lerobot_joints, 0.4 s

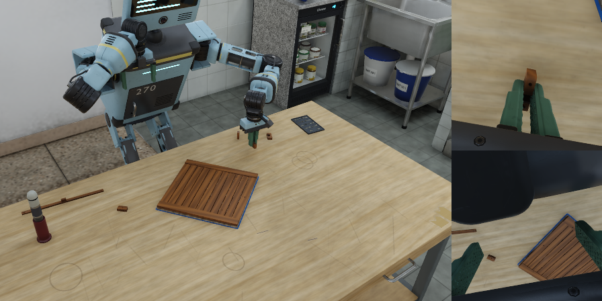R joints 128 29 -49 133 -49 115 -64, 262 -144 363, 0 0 -100, -1 100 0, 110. L joints 102 49 -80 106 -102 90 51, 496 248 75, 1 0 -100, -9 -100 -1, 10. Torso joints 384. Base. Camera 1732 -776 1143, -67 48 -57, 57 82 3
{"right_j1.pos": 128.1, "right_j2.pos": 29.2, "right_j3.pos": -48.5, "right_j4.pos": 133.1, "right_j5.pos": -49.3, "right_j6.pos": 115.1, "right_j7.pos": -63.6, "right_grip.pos": 100, "left_j1.pos": 101.8, "left_j2.pos": 49.2, "left_j3.pos": -80.5, "left_j4.pos": 106.0, "left_j5.pos": -101.8, "left_j6.pos": 90.0, "left_j7.pos": 50.7, "left_grip.pos": 9, "t1.pos": 383.9, "forward.pos": 0.0, "left.pos": 0.0, "turn_left.pos": 0.0}

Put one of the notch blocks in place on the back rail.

{"right_j1.pos": 128.1, "right_j2.pos": 29.2, "right_j3.pos": -48.5, "right_j4.pos": 133.2, "right_j5.pos": -49.3, "right_j6.pos": 115.0, "right_j7.pos": -63.6, "right_grip.pos": 100, "left_j1.pos": 104.4, "left_j2.pos": 33.3, "left_j3.pos": -80.2, "left_j4.pos": 90.1, "left_j5.pos": -101.9, "left_j6.pos": 92.1, "left_j7.pos": 71.2, "left_grip.pos": 0, "t1.pos": 384.1, "forward.pos": 0.0, "left.pos": 0.0, "turn_left.pos": 0.0}
